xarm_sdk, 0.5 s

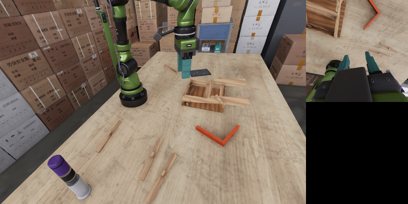R 149 -309 268, 0 0 -100, -31 -95 -1, 50. Camera -134 -724 504, 27 76 -60, 91 -40 -10
arm.set_servo_cartesian([148.9, -309.3, 267.5, -179.7, -0.2, -18.3])
arm.set_gripper_position(455)

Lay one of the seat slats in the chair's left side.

arm.set_servo_cartesian([61.0, -364.0, 205.9, -179.8, -0.1, -31.7])
